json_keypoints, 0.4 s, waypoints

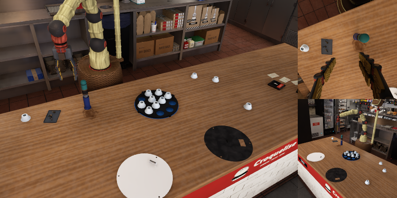R 488 -315 289, 1 1 -100, 30 95 1, 68. Base. Camera 1670 -444 988, -69 39 -61, 47 88 3
{"arm": {"points": [486.8, -316.7, 408.8, 474.1, -357.5, 288.2, 500.9, -273.3, 289.3]}, "base": [0.0, 0.0, 0.000]}

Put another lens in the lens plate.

{"arm": {"points": [442.6, -458.3, 363.5, 425.2, -498.6, 243.5, 460.9, -417.8, 243.6]}}
